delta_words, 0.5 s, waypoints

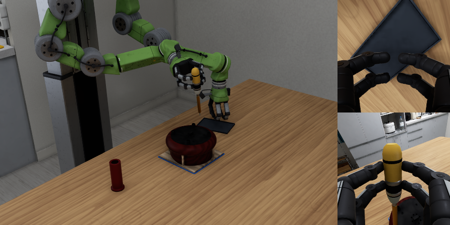R 73 583 1472, 41 17 -90, -91 18 -38, 22, tips 18 -20 145, 18 18 144, -18 18 144, -18 -20 145. L 181 848 1684, 0 100 0, -27 0 96, 10, tips 18 13 130, 18 -13 130, -18 -13 130, -18 13 131. Base. Camera 883, -2 43 90, 100 4 0

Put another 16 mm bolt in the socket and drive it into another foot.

R right 27 down 22 near 38 tipnear 13 ccw 2 tipleft 5 close 14t500526488i498464480m498463479r498540476 L right 0 tipaway 0 open 1t500500500i500500500m500500500r500501500 B500500500
